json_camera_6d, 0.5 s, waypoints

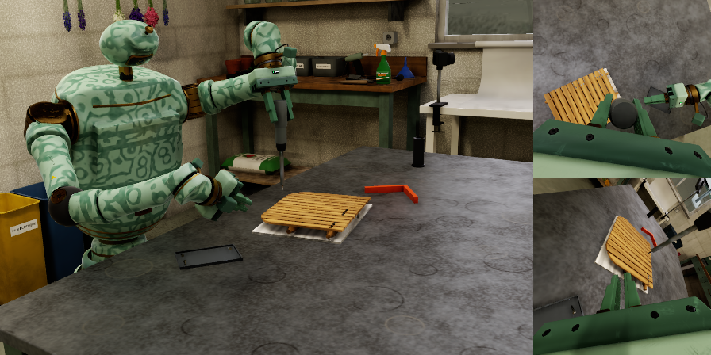R -54 65 1451, 58 24 78, 60 -78 -20, 9. L 37 -150 1463, 23 96 -12, -89 16 -44, 34. Base. Camera 1314, -4 -96 -26
{"right": {"position": [-0.054, 0.065, 1.451], "rotation": [-0.552, -0.581, 0.598, 0.596, -0.776, -0.204], "gripper": 0.009}, "left": {"position": [0.037, -0.150, 1.463], "rotation": [0.402, -0.211, -0.891, -0.886, 0.156, -0.437], "gripper": 0.034}, "base": [0.000, 0.000, 0.000]}

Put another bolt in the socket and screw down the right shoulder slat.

{"right": {"position": [-0.064, 0.086, 1.451], "rotation": [-0.871, 0.166, 0.463, 0.124, -0.838, 0.532], "gripper": 0.009}, "left": {"position": [0.127, -0.153, 1.535], "rotation": [0.478, -0.225, -0.849, -0.838, 0.172, -0.518], "gripper": 0.024}, "base": [0.000, 0.000, 0.000]}
